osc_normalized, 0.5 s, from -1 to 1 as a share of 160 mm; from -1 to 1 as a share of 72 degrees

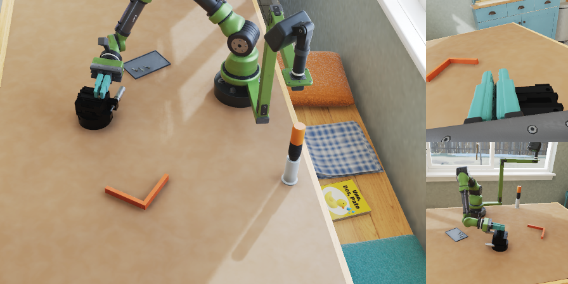R 455 114 124, 26 96 -13, 96 -26 5, 8. Camera 364 1585 1354, -13 -70 -70, -99 14 4

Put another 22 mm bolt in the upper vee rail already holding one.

[0.000, 0.000, 0.019, 0.000, 0.000, 0.000, 0.51]
